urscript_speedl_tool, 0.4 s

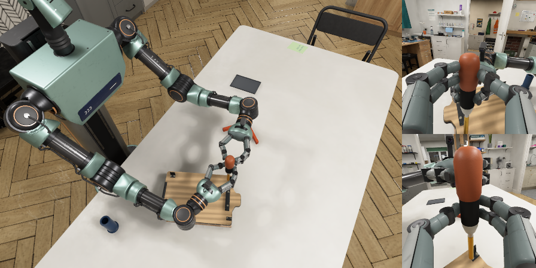R 55 872 433, 66 -2 75, 75 1 -66, 22, tips 0 -19 145, 12 20 146, -12 20 146. L 63 823 446, -36 1 -93, -93 -1 36, 24, tips 0 20 145, 12 -20 146, -12 -21 145. Base. Camera 1088, -4 83 56, 100 5 0

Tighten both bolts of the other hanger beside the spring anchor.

speedl(in_tool([-0.004, 0.005, 0.008, 0.00, 0.00, 0.00]), a=5) # right
rq_move(242) # right
set_thumb([0.000, 0.000, 0.000]) # right
set_index([0.000, 0.000, 0.000]) # right
set_middle([0.000, 0.000, 0.000]) # right
speedl(in_tool([-0.004, -0.007, -0.008, 0.00, 0.00, 0.00]), a=5) # left
rq_move(237) # left
set_thumb([0.000, 0.000, 0.000]) # left
set_index([0.000, 0.000, 0.000]) # left
set_middle([0.000, 0.000, 0.000]) # left
set_base([0.000, 0.000, 0.000])
